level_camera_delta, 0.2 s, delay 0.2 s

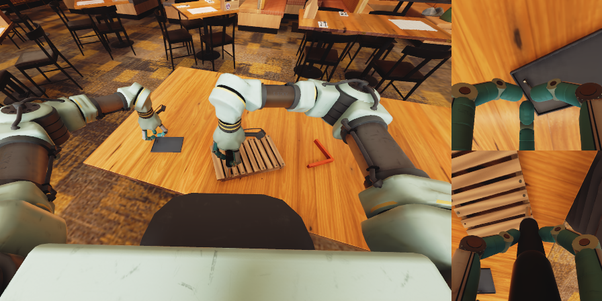R 11 435 287, 0 100 -1, -52 0 -86, 22, tips 0 -17 146, 21 13 146, -14 8 146. L -345 566 498, -12 99 6, 99 12 2, 12, tips 0 14 132, 12 -7 132, -12 -7 132. Base. Camera 607, 0 81 58, 100 0 0

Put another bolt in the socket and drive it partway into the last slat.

R510497500499500509485t502517491i472485482m523490486 L500500500500500500501t500500500i500500500m500500500 B500500500
